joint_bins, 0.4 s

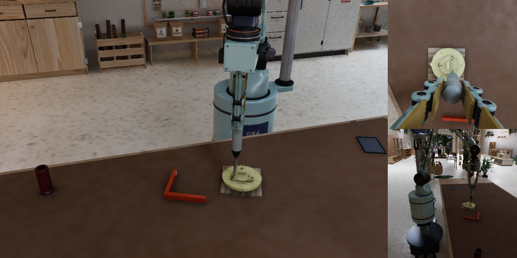R joints 29 14 122 0 44 -88, 525 -268 250, 0 0 -100, 86 -51 0, 36. Torso joints 8. Base. Camera 1366 -654 736, -83 25 -49, 29 96 0

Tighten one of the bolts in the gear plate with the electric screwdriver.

128 128 129 128 128 128 35 128 128 128 128
